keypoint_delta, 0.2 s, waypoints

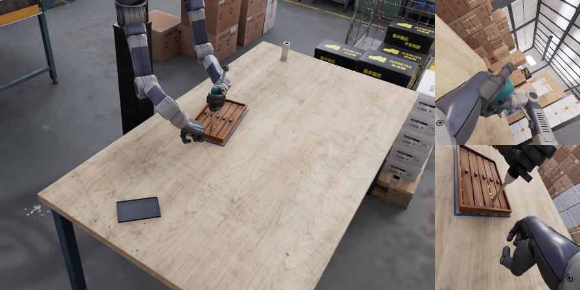R -28 1053 1329, 0 100 0, 88 0 47, 4, tips 18 33 106, 18 61 108, 6 44 75, -10 40 66, -21 39 60. L 10 899 1437, -75 -24 -62, -64 3 77, 0, tips 64 -97 78, 21 -39 84, 5 -32 74, -11 -29 66, -29 -48 76. Base. Camera 1115, 4 62 78, 100 -7 0

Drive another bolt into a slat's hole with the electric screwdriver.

R500500500496500498504500502t500500500i500499500m500500500r500500500l500500501 L499501499499501501499501501t500501503i501499495m499499495r500499498l500500499 B500500500
